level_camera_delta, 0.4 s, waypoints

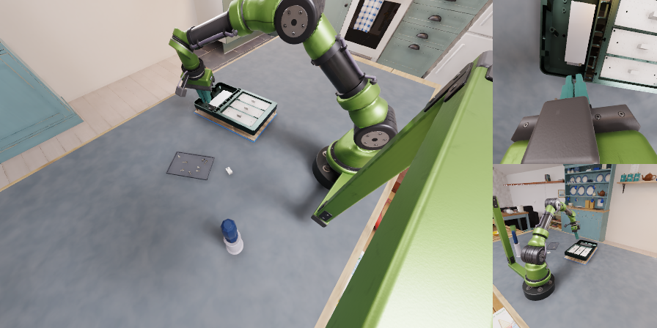R -153 428 581, 7 96 25, 97 -1 -23, 6. Camera 533, 0 84 55, 100 0 0

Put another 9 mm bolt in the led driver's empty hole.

R537507574505534499499
